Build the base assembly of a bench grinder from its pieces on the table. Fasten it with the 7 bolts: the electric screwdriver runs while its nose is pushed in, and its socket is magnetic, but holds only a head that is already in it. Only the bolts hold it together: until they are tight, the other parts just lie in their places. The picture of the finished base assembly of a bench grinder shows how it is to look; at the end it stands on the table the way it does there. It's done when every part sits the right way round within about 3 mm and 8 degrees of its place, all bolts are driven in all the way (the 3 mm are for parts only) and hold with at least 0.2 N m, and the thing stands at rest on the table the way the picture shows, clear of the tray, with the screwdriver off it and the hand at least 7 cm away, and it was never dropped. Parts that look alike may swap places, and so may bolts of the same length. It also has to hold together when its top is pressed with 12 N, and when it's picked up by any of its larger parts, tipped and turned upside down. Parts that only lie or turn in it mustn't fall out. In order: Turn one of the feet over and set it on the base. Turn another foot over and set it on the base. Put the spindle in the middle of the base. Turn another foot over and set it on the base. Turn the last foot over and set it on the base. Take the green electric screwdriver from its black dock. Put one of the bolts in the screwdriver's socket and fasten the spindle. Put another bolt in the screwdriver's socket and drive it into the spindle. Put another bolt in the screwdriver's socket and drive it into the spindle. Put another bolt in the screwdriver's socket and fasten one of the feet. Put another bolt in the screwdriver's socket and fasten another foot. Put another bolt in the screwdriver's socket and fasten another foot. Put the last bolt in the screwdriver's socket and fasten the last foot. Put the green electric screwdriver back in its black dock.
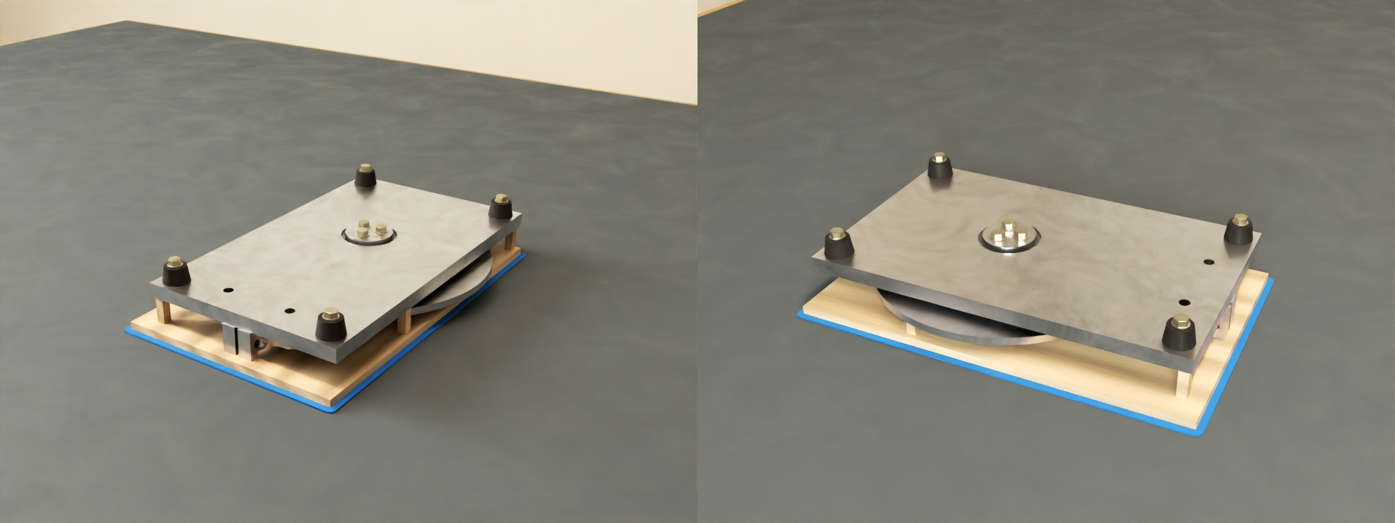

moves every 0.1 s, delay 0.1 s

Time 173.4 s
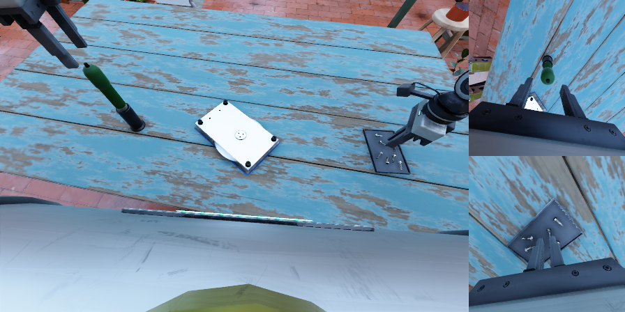C565 R614609313500600500556500583011e628535245 L420556332500600500489500599054e380524276 E504564

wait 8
R501501500
R501502500500501500500
R502503500
R502504501500502500500
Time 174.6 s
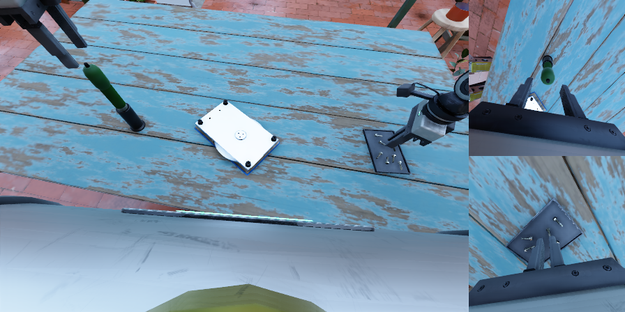C565 R615610313500600500557500582011e628535245 L420556332500600500489500599054e380524276 E504564

R502505502
R502505502500501500500
R503504501500501500500
R502504501500501500500
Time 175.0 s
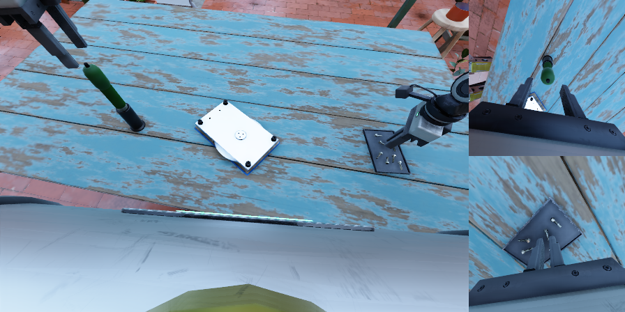C565 R615612313500600500558500581011e627536245 L420556332500600500489500599054e380524276 E504564

R501504501500501500500
R500504500
R500504500
R500504500
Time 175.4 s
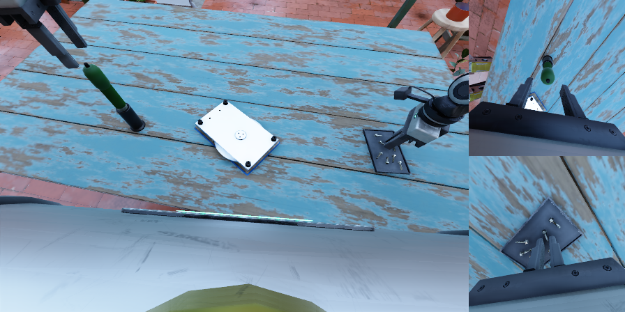C565 R616614314500600500559500581011e627536246 L420556332500600500489500599054e380524276 E504564

R501504500
R501504500
R500504500
R500504499
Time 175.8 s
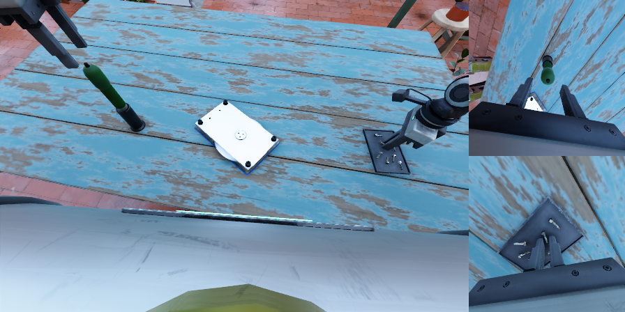C565 R616615314500600500559500581011e627537246 L420556332500600500489500599054e380524276 E504564

R500503499
R500500500
hold
hold
hold
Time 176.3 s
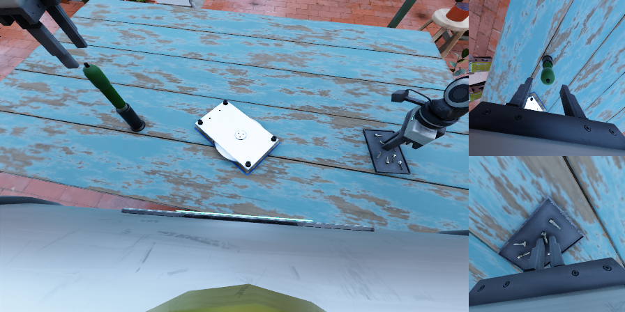C565 R616616314500600500559500581011e627537246 L420556332500600500489500599054e380524276 E504564

hold
hold
hold
R500500500500500500489
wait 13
L500503500
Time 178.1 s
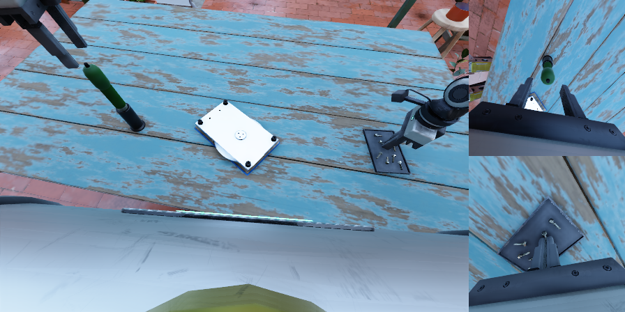C565 R616616314500600500559500581003e627537246 L420556332500600500489500599054e380524276 E504564

L500508501
L500518501
L500527501
L500533501
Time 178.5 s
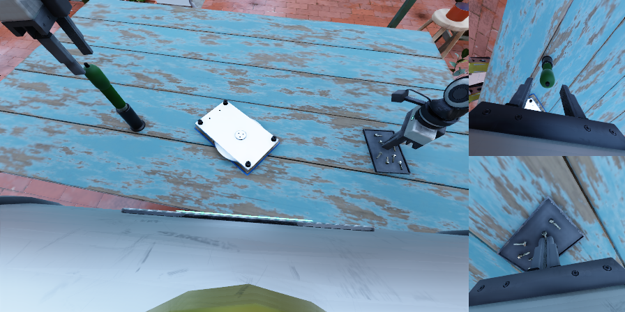C565 R616616314500600500559500581003e627537246 L420562332500600500489500599054e379525275 E504564

L499535501
L499532500
L500527500
L501518500
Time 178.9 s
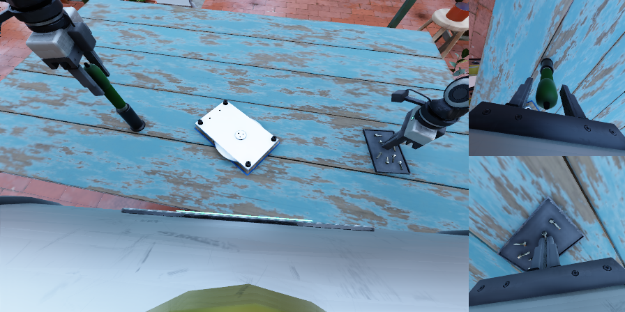C565 R616616314500600500559500581003e627537246 L419576332500600500489500599054e379529273 E504564

L501511500
hold
L500501500
L500500500500500500460
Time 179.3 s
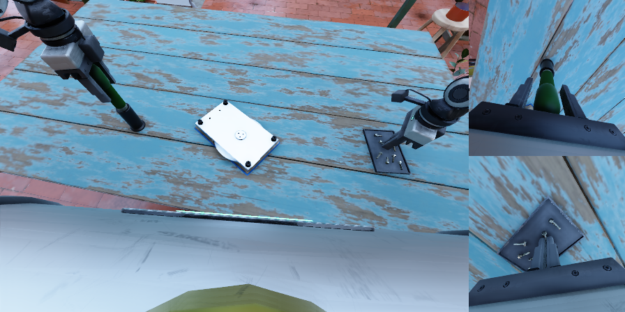C565 R616616314500600500559500581003e627537246 L420580332500600500489500599054e379530273 E504564

L500500500500500500460
L500500500500500500463
hold
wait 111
R500500499500500500515
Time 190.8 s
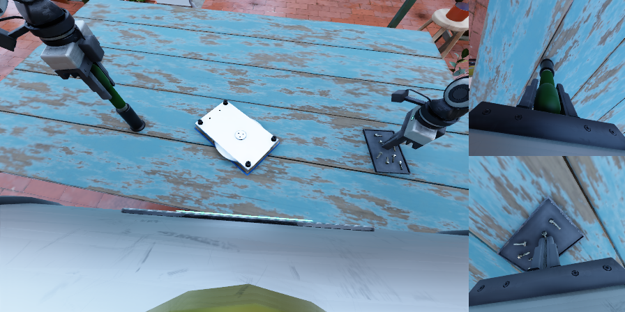C565 R616616314500600500559500581003e627537246 L420580332500600500489500599034e379530273 E504564

R500500499500500500508
R500500500
hold
hold
hold
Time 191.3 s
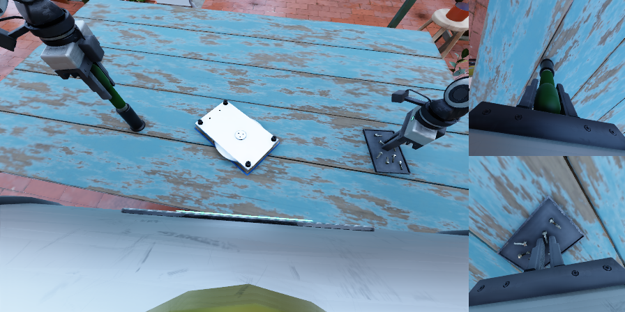C565 R616616314500600500559500581011e627537246 L420580332500600500489500599034e379530273 E504564

hold
R499500501
R498500501
R497499502
R497499502
R498500502
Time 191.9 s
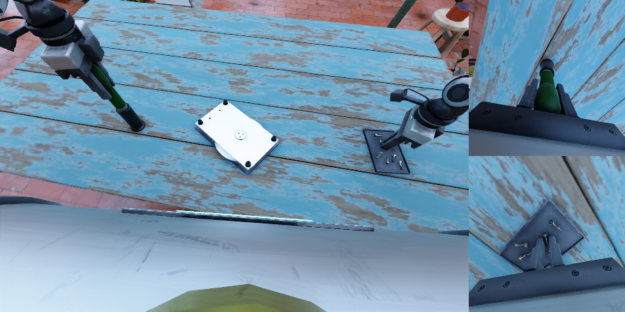C565 R615615314500600500559500581011e627537247 L420580332500600500489500599034e379530273 E504564

R499501501
hold
R499500500500500500489
hold
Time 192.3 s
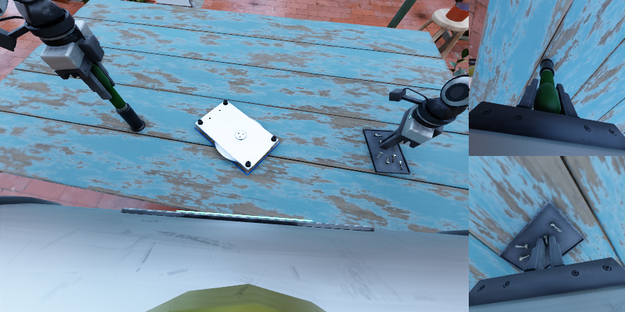C565 R615616315500600500559500581011e627538247 L420580332500600500489500599034e379530273 E504564

R500500500
hold
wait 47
R500499500 L500499500
R500495500 L500496500
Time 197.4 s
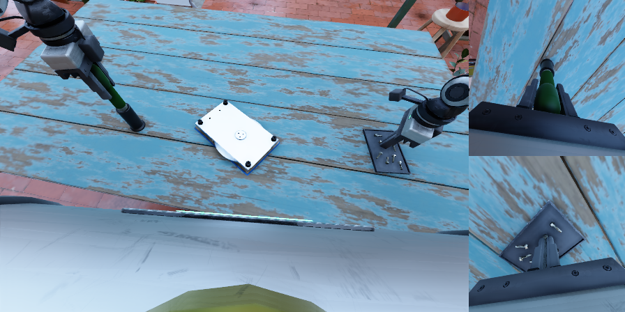C565 R615616315500600500559500581003e627538247 L420580332500600500489500599034e379530273 E504564

R499487501501500501500 L500488500
R498475501501499503500 L500476500
R491467501501498506500 L500464501500501500500
R474467504502497509500 L500454501500503499500
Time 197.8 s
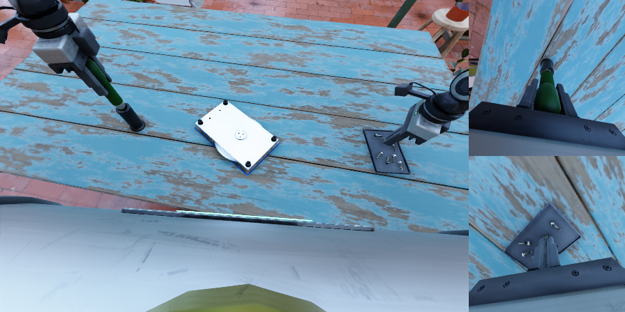C565 R614610315498600501559500581003e627536246 L420575332500600500489500599034e379529273 E504564

R459470506503495512500 L500450501500506499500e503485507
R452473507504495514500 L501449501500511498500
R450476507505495515500 L502448500500515497500e505480508
R449478506506494517500e500502503 L502449499500519496500e505474506
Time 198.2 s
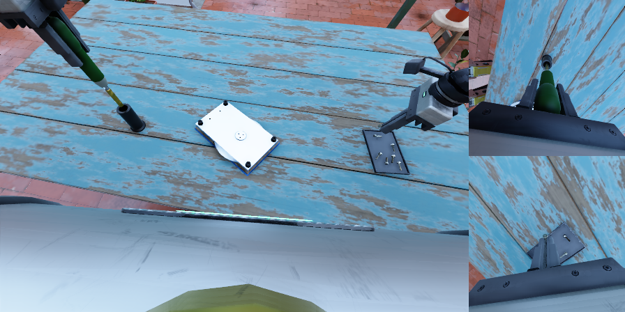C565 R599597317482598505553506585003e628534245 L420555333502600500498500600034e380524277 E504564

R448479506507494518500 L504449499500521496500e506470505
R448480506507494518500 L510450498500523495500e509468506
R447480507507494518500 L521455499501525495500e511465505
R445483506508494518500 L534472499502525495500e513470506
